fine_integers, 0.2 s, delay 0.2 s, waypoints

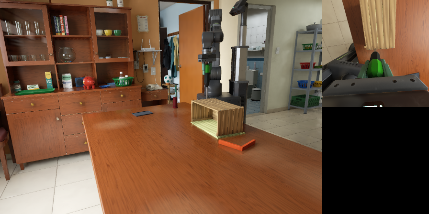R 207 308 1096, -1 0 -100, 97 26 0, 33. Base. Camera 626 1699 1210, -7 -97 -23, -100 8 -3
20722,30768,109570,-19082,-24874,10,3289,0,0,0

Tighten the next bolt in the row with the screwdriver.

20722,30744,108980,-19076,-24866,68,3,-8,6,0
